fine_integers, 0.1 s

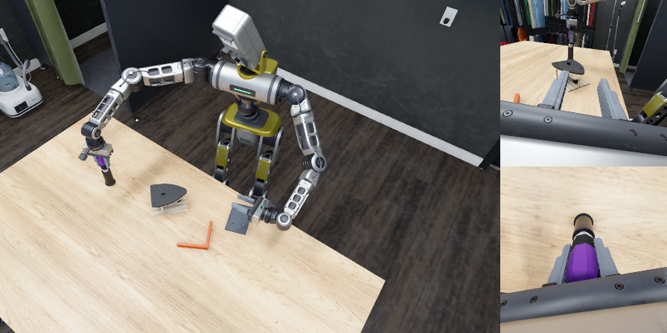R 500 -506 895, 0 0 -100, 18 -98 0, 32. L 485 133 938, -10 -99 0, -98 10 -14, 44. Base. Camera 1326 433 2222, -62 -19 -76, -35 94 5
50022,-50594,89538,31253,2821,45,3177,48451,13274,93782,10571,-13515,12358,4386,0,0,0

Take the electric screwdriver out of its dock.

49994,-50696,89576,31224,2823,40,31,48451,13265,93740,10596,-13577,12347,4386,-5,-9,-2
